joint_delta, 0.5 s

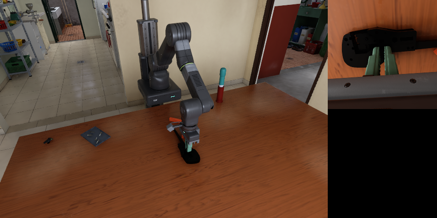R joints 0 61 60 0 59 90, 698 -70 38, -1 0 -100, -100 1 1, 7. Torso joints 420. Base. Camera 1305 -374 703, -80 25 -55, 33 94 -4

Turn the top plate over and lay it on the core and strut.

R499502501500498500493
